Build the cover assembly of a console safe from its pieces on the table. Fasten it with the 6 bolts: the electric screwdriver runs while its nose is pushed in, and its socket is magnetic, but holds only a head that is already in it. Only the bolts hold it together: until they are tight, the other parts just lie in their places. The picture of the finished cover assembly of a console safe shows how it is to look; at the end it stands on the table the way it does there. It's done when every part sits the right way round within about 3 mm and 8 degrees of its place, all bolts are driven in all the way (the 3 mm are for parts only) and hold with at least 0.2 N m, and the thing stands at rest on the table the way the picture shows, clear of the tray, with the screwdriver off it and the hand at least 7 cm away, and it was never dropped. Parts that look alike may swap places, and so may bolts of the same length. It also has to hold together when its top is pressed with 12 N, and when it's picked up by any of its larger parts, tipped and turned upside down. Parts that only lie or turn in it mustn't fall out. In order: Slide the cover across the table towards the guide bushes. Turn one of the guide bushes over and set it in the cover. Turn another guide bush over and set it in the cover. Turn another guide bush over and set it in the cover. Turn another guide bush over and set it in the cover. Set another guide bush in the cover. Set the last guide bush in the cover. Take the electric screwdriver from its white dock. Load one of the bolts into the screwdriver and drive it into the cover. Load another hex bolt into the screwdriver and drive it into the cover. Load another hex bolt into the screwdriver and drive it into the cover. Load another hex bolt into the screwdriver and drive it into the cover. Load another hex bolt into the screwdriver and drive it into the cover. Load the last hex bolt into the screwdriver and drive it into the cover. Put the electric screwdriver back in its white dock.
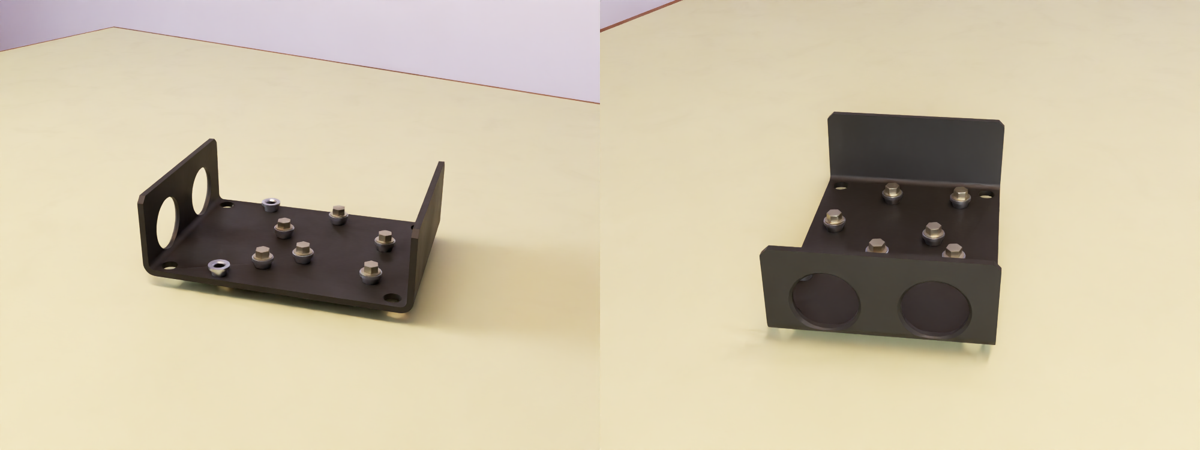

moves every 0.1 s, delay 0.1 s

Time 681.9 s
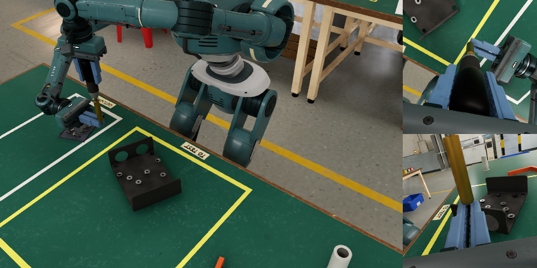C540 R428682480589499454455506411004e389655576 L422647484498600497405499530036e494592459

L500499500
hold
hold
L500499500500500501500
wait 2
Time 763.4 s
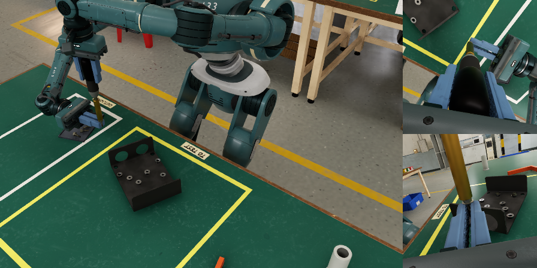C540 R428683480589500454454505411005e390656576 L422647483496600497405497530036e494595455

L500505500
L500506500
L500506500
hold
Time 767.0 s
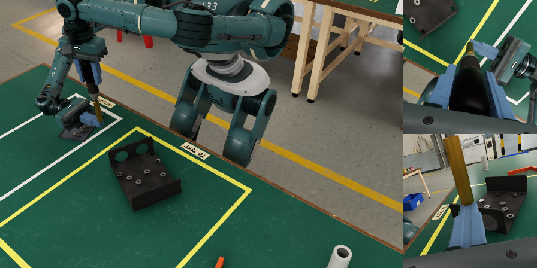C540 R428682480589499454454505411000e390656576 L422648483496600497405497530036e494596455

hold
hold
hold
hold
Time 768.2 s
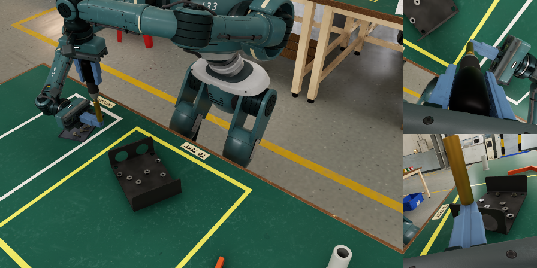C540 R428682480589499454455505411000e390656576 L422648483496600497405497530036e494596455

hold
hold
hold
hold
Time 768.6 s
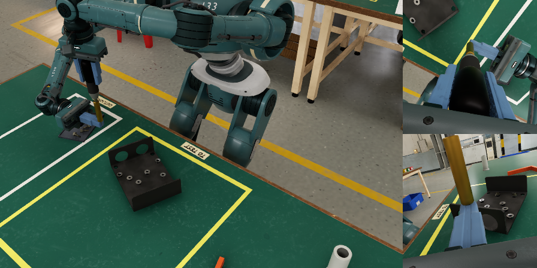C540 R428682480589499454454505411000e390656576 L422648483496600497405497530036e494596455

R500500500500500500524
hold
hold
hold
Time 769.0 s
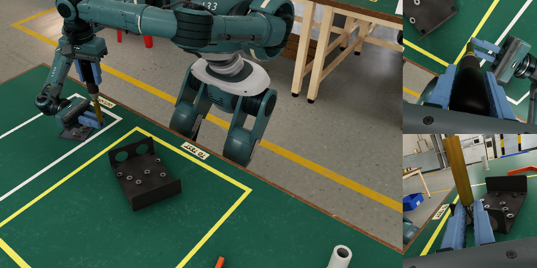C540 R428682480589499454455505411020e390656576 L422648483496600497405497530036e494596455

hold
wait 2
L500496500
L501492500
L502488499
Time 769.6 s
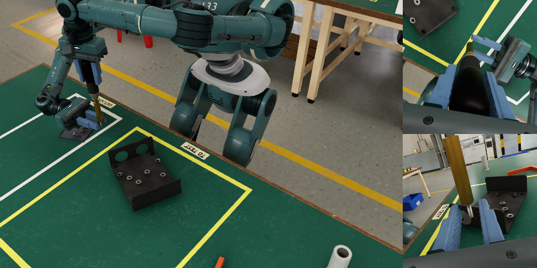C540 R428682480589499454454505411024e390656575 L422647483496600497405497530036e494595455

L503485498
R499501502500500502500 L510485494e510489496
R498502504500499505506 L518488490
R495503507501498511500 L527494484
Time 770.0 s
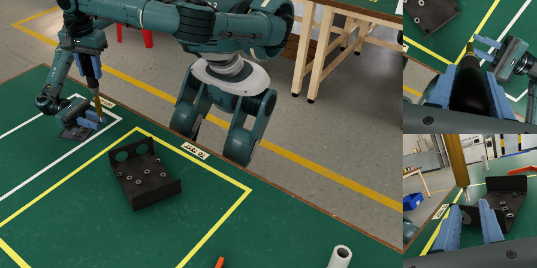C540 R428683481589501455455504411024e389656576 L425642481496600497405497530036e499592453

R492504510501497516500 L534500480
R490505513501495521500 L537504477
R489506516502494524500 L538505477
R486507518503493526500 L538507476
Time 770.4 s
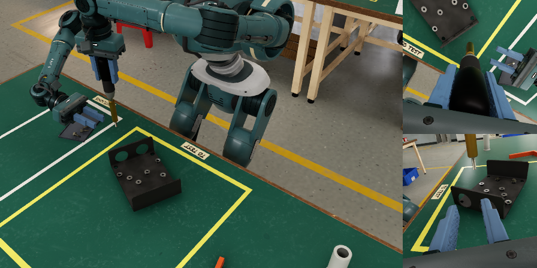C540 R425686486588525460460494409030e386648580 L440642472496600497405497530036e514592442

R484507518503491527500 L538508476
R484508518503490526500 L539508476499500499500e539503483
R484507518503489525500 L539507476
R483506519504489525500 L535509478
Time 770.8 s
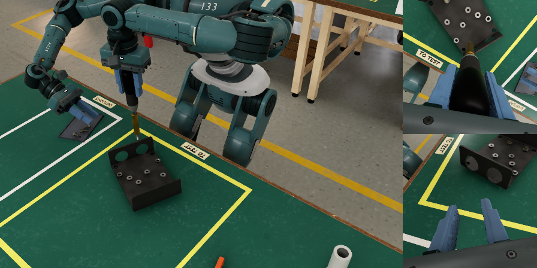C540 R418691494576559473477486404030e384639583 L457646462496600496405498530036e531594434

R483506519505488525500 L529513480
R482506519505487524500 L520519486
R482506519506486524500 L513524492
R482506518506486523500 L507526496e507509496
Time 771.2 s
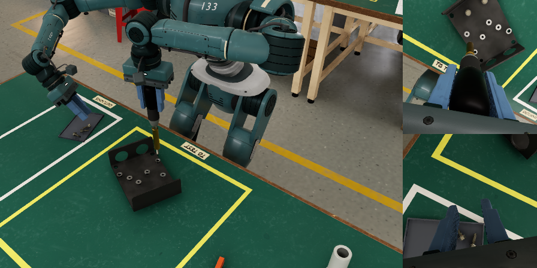C540 R410695503552585490500488401030e383633583 L468653455496600496405498530036e542600430

R483506517507487521500 L502525498
R485508514506489517500 L500521500
R489512510505492513500 L499517500
R494515506503495508500 L499510500
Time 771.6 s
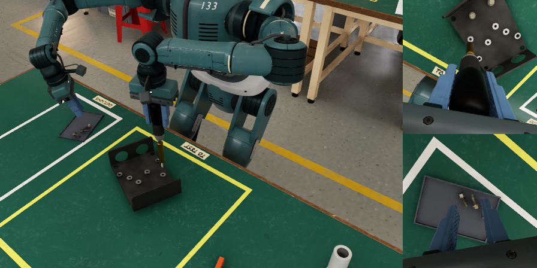C540 R402700511526596505520500402030e382631582 L469664454497600496405498530036e542604429

R497515503502497504500 L500505500
R499513501 L500502500
R501510501 L500501500
L500500500
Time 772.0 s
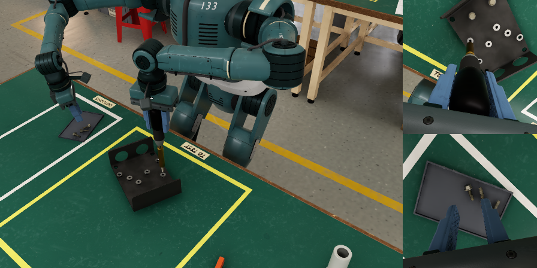C540 R401706512520598509524503403030e383633581 L469666454497600496405498530036e541605429

R500501500 L501500500
hold
hold
hold
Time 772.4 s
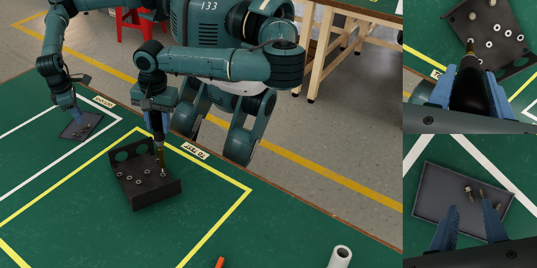C540 R401707512520598508524503403030e383633581 L469667454497600496405498530036e542605428

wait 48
L499500500
L499501500
L499502499
L499503499
L499504500
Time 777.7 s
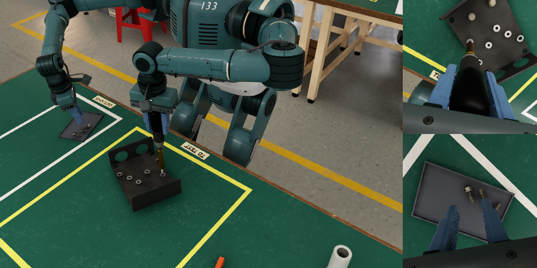C540 R401707512520598508524503403030e383633581 L469668453497600496405498530036e541605428

L500504500
L500504500
L500504500
L500505501
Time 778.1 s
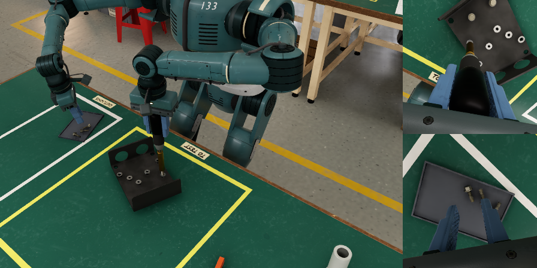C540 R401707512520598508524503403030e383633581 L469670453497600496405498530036e541606428

L500505500
L500504500
L500504500
L500505501
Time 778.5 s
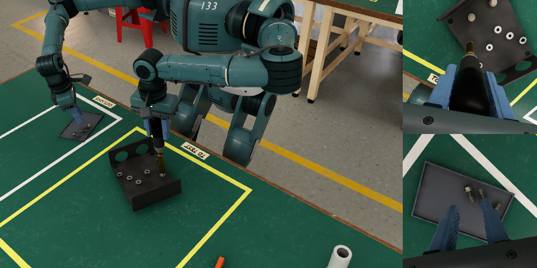C540 R401707512520598508524503403030e383633581 L469673453497600496405498530036e541608428

L500504500
L500503500
L500504500
L500504500
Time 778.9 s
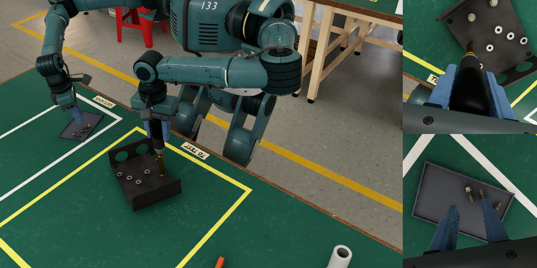C540 R401707512520598508524503403030e383633581 L468673453497600496405498530036e540608428

hold
hold
hold
hold
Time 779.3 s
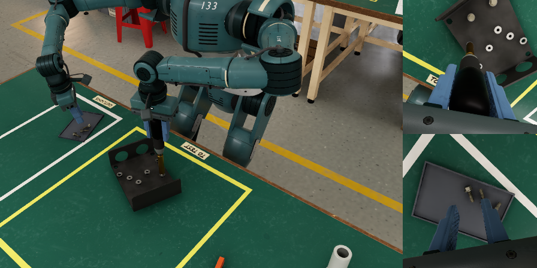C540 R401707512520598508524503403030e383633581 L468674453497600496405498530036e540608428

hold
R500500500
hold
hold
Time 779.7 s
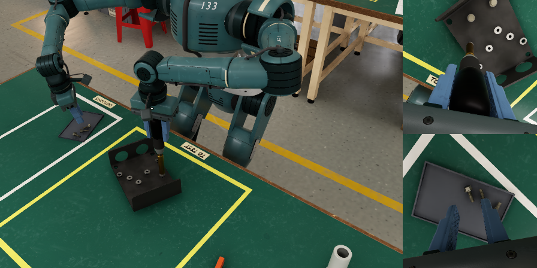C540 R401707512520598508524503403030e383633581 L468674453496600496405498530036e541608428

hold
hold
hold
hold
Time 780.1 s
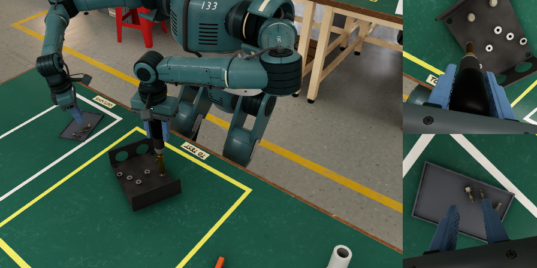C540 R401707512520598508524503403030e383633581 L468674453496600496405498530036e541608428

hold
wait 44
L501503500
L501504500
L501505500
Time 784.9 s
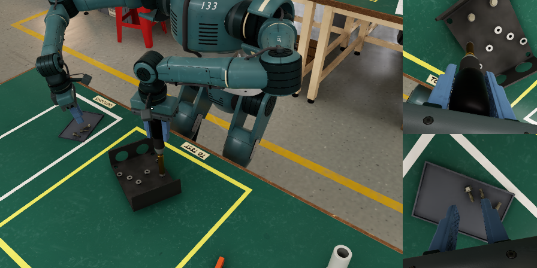C540 R401707512520598508524503403030e383633581 L468674453496600496405498530036e541608428

hold
hold
hold
hold
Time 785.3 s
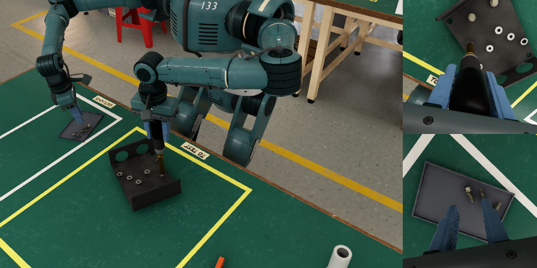C540 R401707512520598508524503403030e383633581 L468674453496600496405498530036e540608428

L501504500
hold
Le500509499
R500501500500499500480e499497499 L500504500
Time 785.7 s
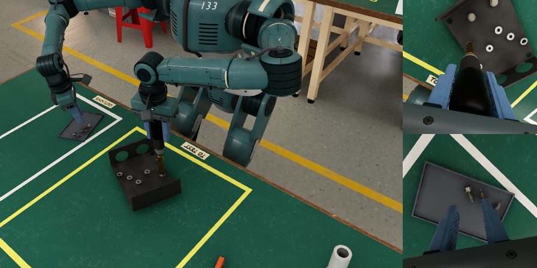C540 R401707512520598508524503403030e383633581 L468674453496600496405498530036e541610428

R500503500500497500500 L501505500
R501506499500494500500
R502511499500491500500 L501505500
R502513499500489500500
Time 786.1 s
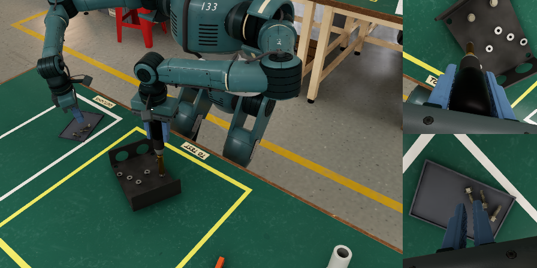C540 R401709512520598510532503405010e382633579 L468675453496600496405498530036e541611428

R502514500500489500500
R503512500500492500500 L501505500
R502510500500495500500
R501508500
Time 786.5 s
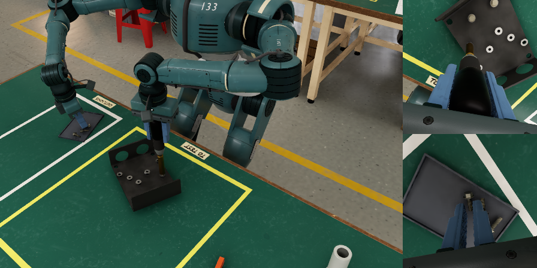C540 R402714513518598512544503410010e383635577 L469675453496600495405498530036e541611428

R501507500
R501507500 L500505500
R502508500
R502509500 L500506500
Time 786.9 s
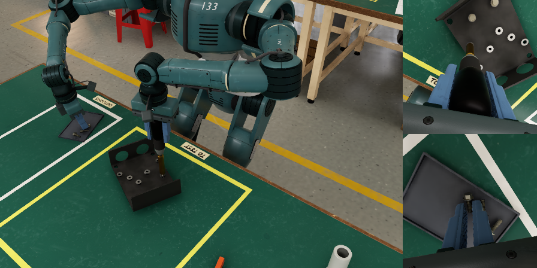C540 R402715513518598512544503410009e383636577 L469675453496600495405498530036e540611428

L500506500
R501509501501500500491
hold
hold
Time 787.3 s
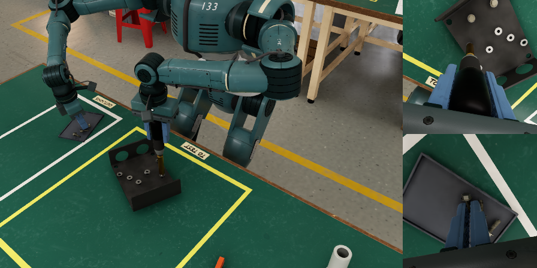C540 R402716513518598512544503410000e383636577 L469675453496600495405498530036e540611428

hold
hold
hold
L499505501
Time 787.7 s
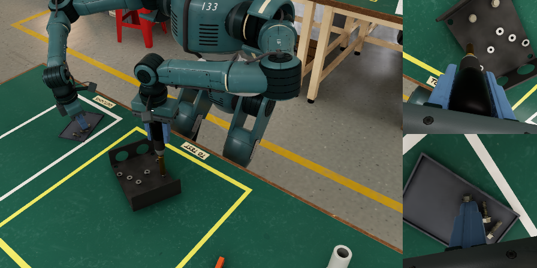C540 R402715513518598512544503410000e383636576 L469675453497600495405499530036e540611428

hold
L499505500
L500505500
hold
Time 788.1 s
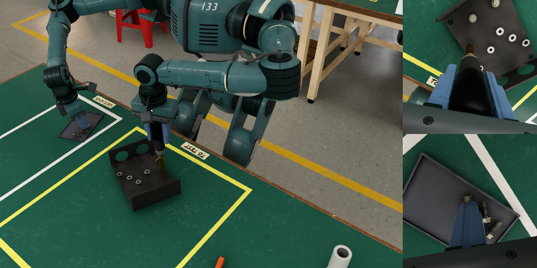C540 R402715513518598512544503410000e383636576 L469676453497600495405499530036e540611428

L499505501
L499506501
hold
hold
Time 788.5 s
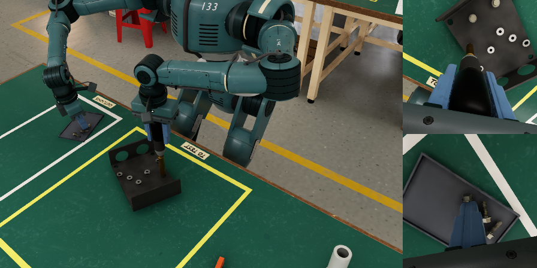C540 R402715513518598512544503410000e383636576 L469676453497600495405499530036e540611428

hold
hold
L499505500
hold
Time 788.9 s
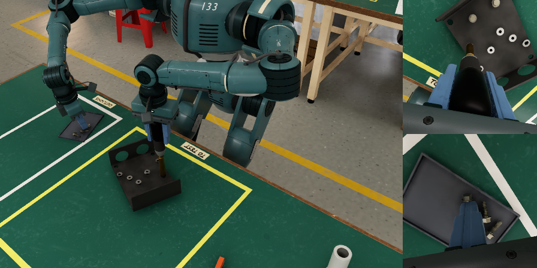C540 R402715513518598512544503410000e383636576 L469676453497600495405499530036e540611428

hold
L500505501
hold
hold
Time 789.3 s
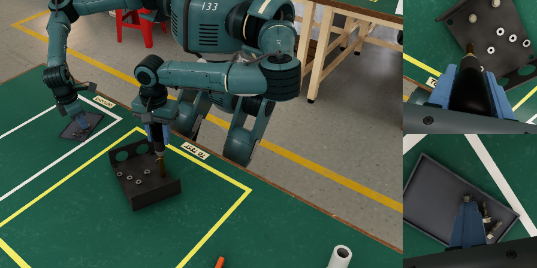C540 R402715513518598512544503410000e383636576 L469676453497600495405499530036e540611428

Le502519498
hold
L499505500
L499505500
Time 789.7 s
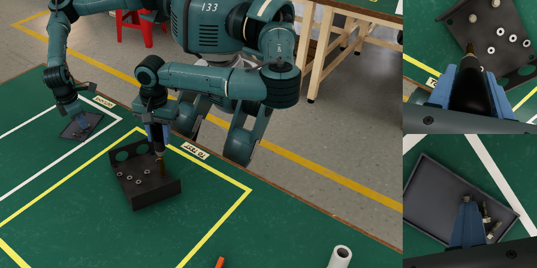C540 R402715513518598512544503410000e383636576 L469677453497600495405499530036e540616427

hold
L499505500
hold
L499506500
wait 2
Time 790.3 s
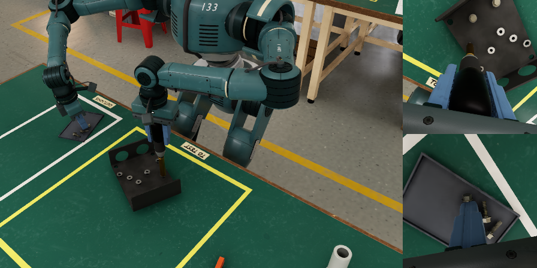C540 R402715513518598512544503410000e383636576 L469677453497600495405499530036e540616427

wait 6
Le502520499
Re501500499
L499505500e502509499
hold
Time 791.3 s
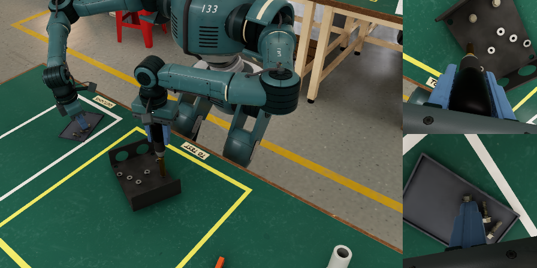C540 R402715513518598512544503410000e383636576 L469677453497600495405499530036e540620427

hold
hold
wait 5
R500506501500500500514
hold
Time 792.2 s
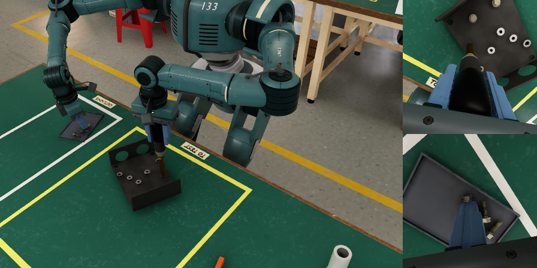C540 R402715513518598512544503410000e383636576 L469677453497600495405499530036e540620427

hold
hold
hold
R500499499500500500500
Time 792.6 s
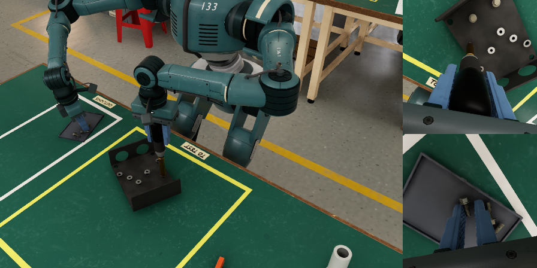C540 R402717513518598512545503411014e383636576 L469677453497600495405499530036e540620427

R500497499500500500516
R501492499
R500486500
R500483500
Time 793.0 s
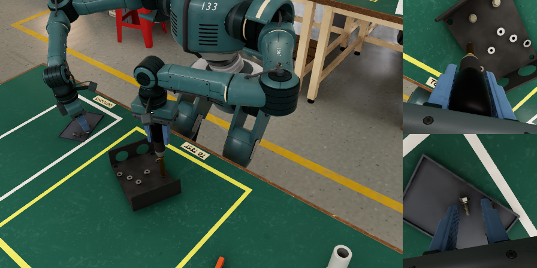C540 R402713513517598512545503411030e382635577 L469677453497600495405499530036e540620427

R499483500
R499486500
R499491500
R500495500
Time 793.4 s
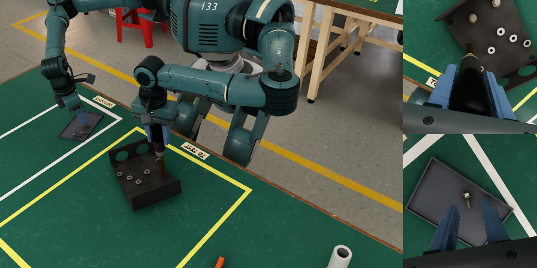C540 R402707513517598512544503410030e382633578 L469677453497600495405499530036e540620427

hold
hold
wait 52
R499501499500500500480
R499503500500499500500
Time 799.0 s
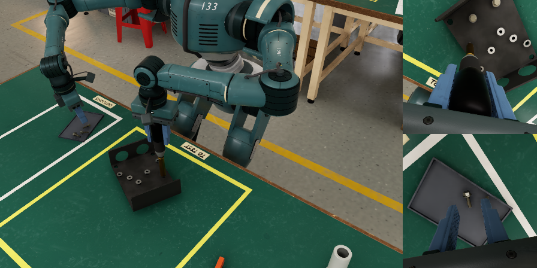C540 R402707513518598512545503411030e382632578 L469677453497600495405499530036e540620427

R499506500501498500500
R499509500501496500500
R499512501500495500500
R499514502500496500500
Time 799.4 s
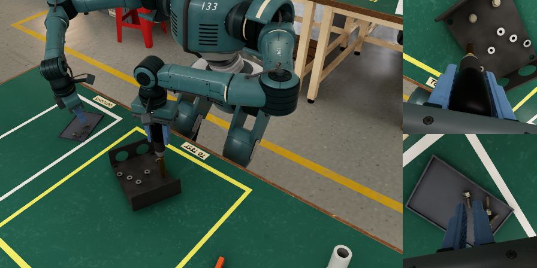C540 R402709513517598514549504413010e382634577 L469677453497600495405499530036e540620427

R499514502500496500500
R500511501
R501508501
R501507501
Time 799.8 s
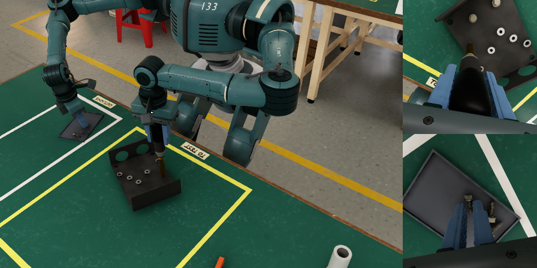C540 R402715514516598514552504415010e383636577 L469677453497600495405499530036e540620427

R500506500
R499504500
R500502500500499500500
R500501500
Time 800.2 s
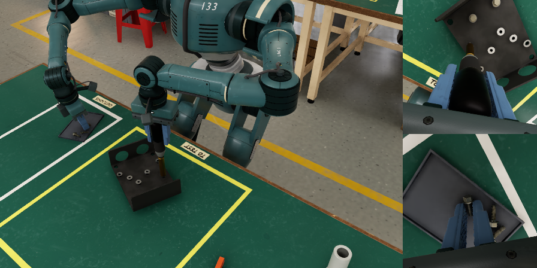C540 R402717515516598514552504415010e383636576 L469677453497600495405499530036e540620427

R500501499
R500501499500500500490
hold
hold
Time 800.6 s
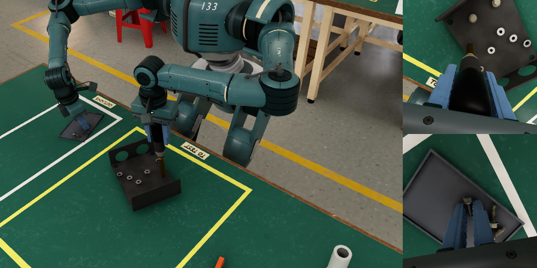C540 R402717514516598514553503415006e383636576 L469677453497600495405499530036e540620427

hold
hold
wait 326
R499499500
R499495500 L500503501
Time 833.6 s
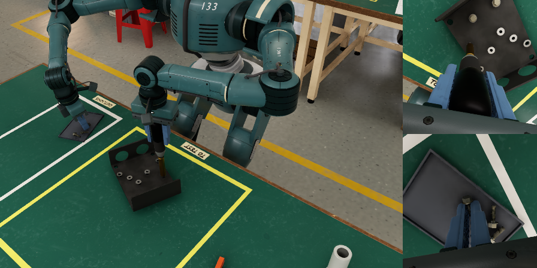C540 R402717514516598514553504415005e383636576 L469677453497600495405499530036e540620427

R500490500500501499500 L500499501
R501484499 L500493501
R502480497499503497500 L500486501
R505479493498506493500 L500475501
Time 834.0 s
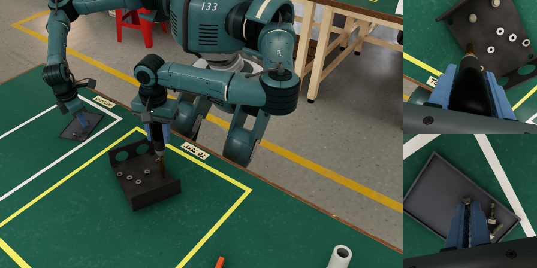C540 R402711514518597514552503415005e382634578 L469675453497600495405499530036e541619427

R508481490496510488500 L499467502
R512485487495514484500 L495465503
R516489485495517481500 L489467507
R518491483495519478500 L481471513
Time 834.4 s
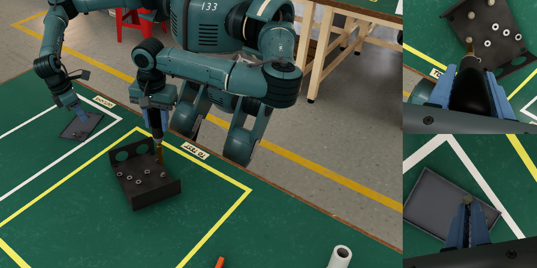C540 R407703509538593503535489407005e383634580 L467661454497600496405498530036e538612428

R518492482496519476500 L474477519
R517492481497518475500 L466482523
R516490480497517475500 L461485525e458487516
R515490481499516474500 L458486525
